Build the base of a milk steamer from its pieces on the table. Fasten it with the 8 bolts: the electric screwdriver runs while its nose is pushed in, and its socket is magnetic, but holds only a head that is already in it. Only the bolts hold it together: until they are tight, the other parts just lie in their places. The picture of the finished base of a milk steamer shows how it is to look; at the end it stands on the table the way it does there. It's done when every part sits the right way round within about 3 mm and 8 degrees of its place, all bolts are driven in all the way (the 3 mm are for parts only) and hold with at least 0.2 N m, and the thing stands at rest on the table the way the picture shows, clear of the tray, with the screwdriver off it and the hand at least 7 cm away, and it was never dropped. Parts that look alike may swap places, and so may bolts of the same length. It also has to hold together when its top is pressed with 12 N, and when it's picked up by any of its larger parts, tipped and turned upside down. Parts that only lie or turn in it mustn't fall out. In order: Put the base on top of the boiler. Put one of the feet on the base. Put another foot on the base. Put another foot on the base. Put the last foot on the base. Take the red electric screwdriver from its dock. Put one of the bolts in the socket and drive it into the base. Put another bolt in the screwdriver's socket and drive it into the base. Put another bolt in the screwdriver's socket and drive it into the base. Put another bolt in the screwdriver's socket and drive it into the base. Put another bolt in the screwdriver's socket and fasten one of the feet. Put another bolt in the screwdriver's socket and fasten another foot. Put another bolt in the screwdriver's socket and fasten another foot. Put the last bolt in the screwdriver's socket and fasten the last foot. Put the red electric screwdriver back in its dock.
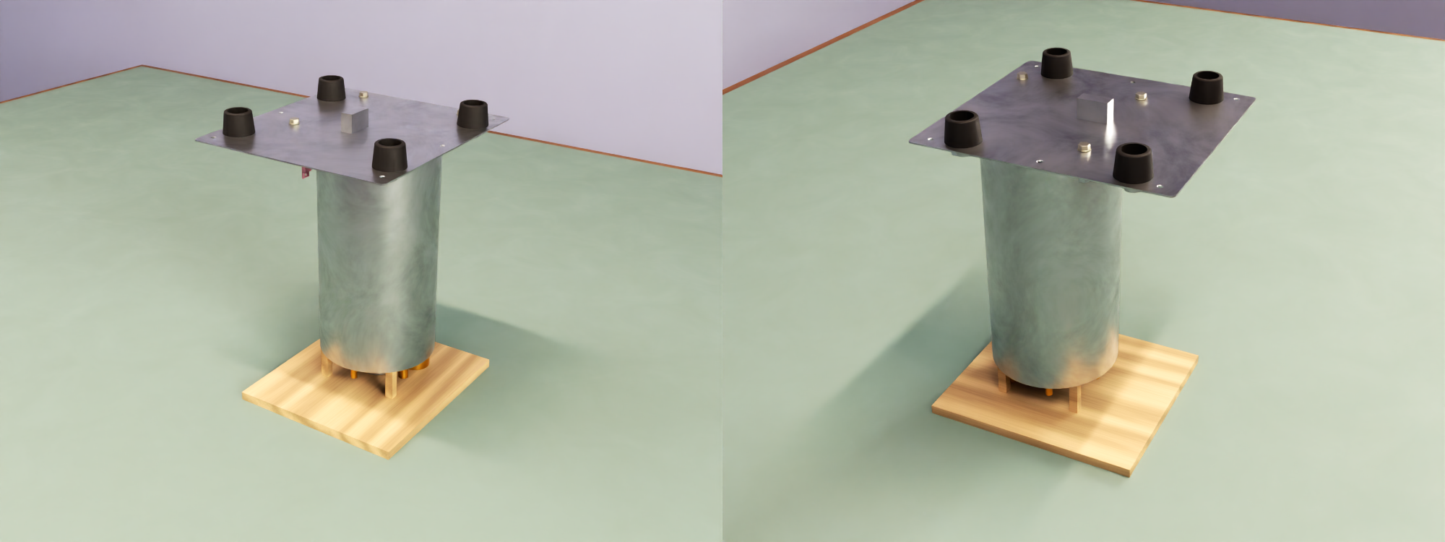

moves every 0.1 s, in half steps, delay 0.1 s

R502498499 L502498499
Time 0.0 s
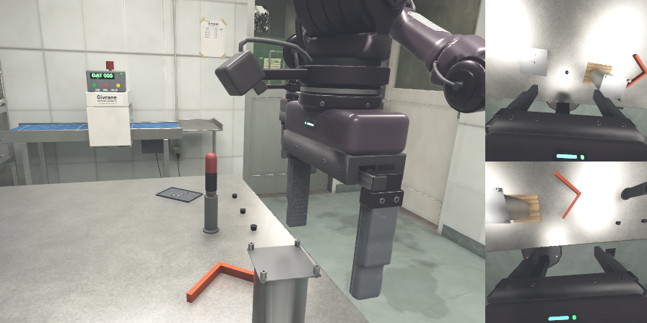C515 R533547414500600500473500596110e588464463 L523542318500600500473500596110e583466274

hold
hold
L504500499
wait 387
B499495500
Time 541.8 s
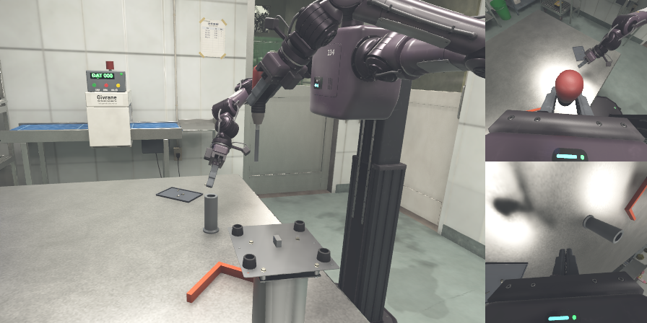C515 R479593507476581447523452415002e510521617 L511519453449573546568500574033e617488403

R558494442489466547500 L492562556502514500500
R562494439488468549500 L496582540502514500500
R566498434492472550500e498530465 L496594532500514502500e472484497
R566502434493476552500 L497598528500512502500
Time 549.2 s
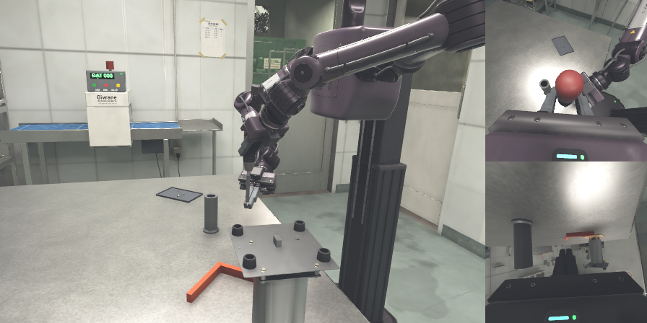C515 R509594471472543414595500469001e510533598 L508555473460572556581500558033e600477403

R501496502500472502500
R501496502498476501500
hold
R501496502500502500500
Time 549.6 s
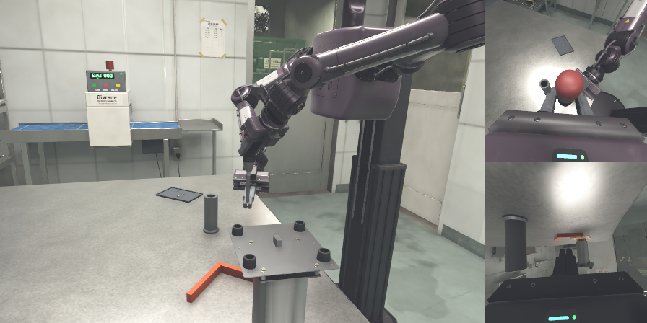C515 R509594471489542410599500488001e507527599 L508555473460572556581500558033e600477403

R501496502500506500500
R501498502500504500500
hold
hold
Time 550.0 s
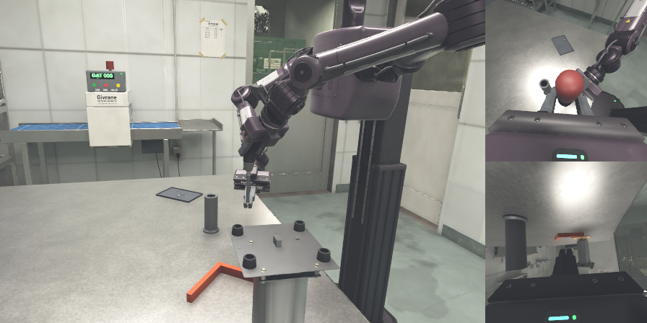C515 R509594471486543411599500485002e507527599 L508555473460573556582500558033e600477403

Re519526515
hold
R501498504
hold
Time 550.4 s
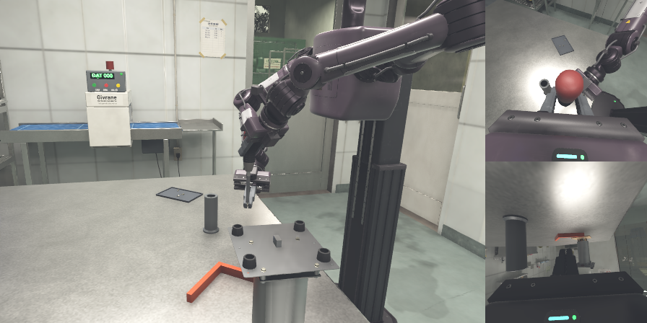C515 R509594472486543411599500485002e509531601 L508555473460573556581500558033e600477403

hold
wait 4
R501498502498496500500
R501498502498488501500
R500498502500480502500
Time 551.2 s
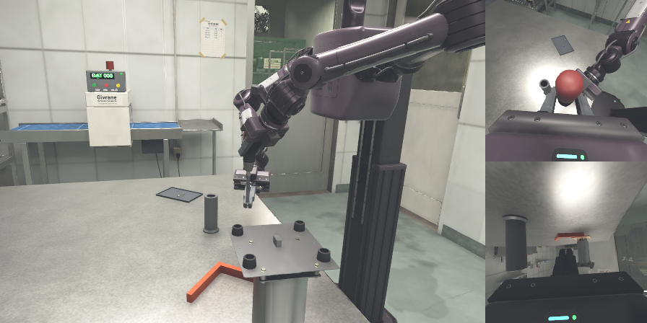C515 R509594472487543410599500485002e509530601 L508555473460573556581500558033e600477403

R501498502500474500500
R502498500500472500500
R501498502500470500500
R501498502500470500500
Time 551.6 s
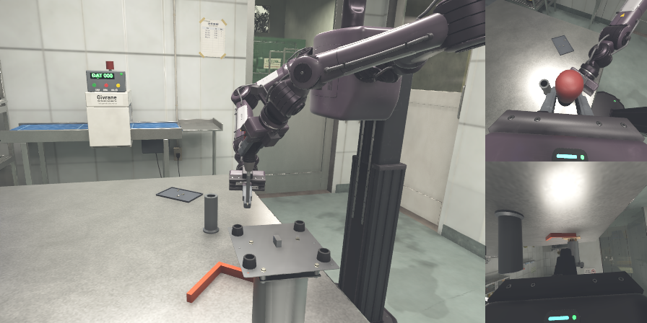C515 R509594471503542409600501504000e506526600 L508555473460573556581500558033e600477403

R500498502500474500500
hold
R501496502500500500500
hold
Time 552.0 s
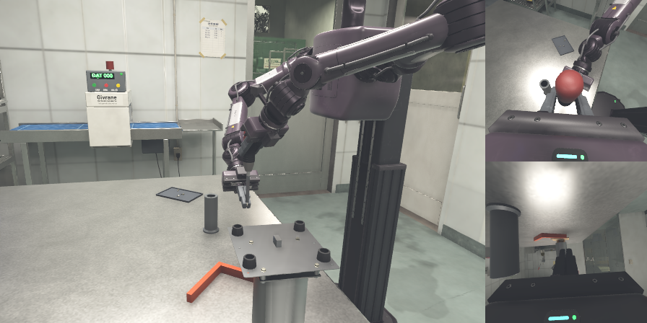C515 R509594471519542411598501522001e504523597 L508555473460572556581500558033e600478403

hold
hold
hold
R501498502e509514504
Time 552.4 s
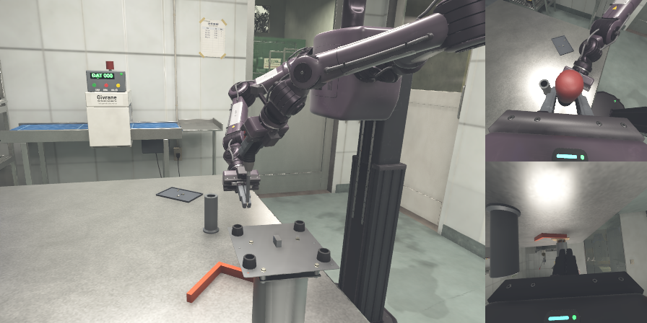C515 R509594471518542411598500520002e504523597 L508555473460573556582500558033e600477403

hold
hold
hold
hold
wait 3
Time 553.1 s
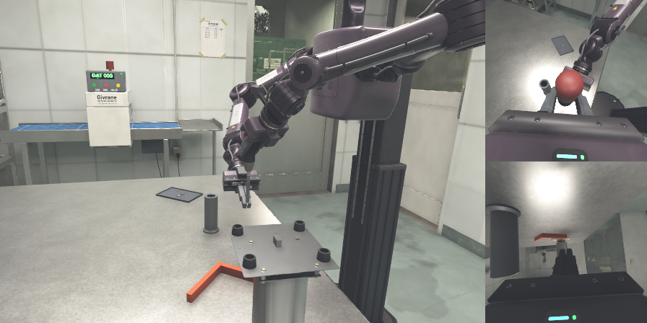C515 R509594471518542411598500520002e505525598 L508555473460573556581500558033e600477403

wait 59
R501498502500500500514
R501498502500500500508
hold
hold
hold
hold
R501500504
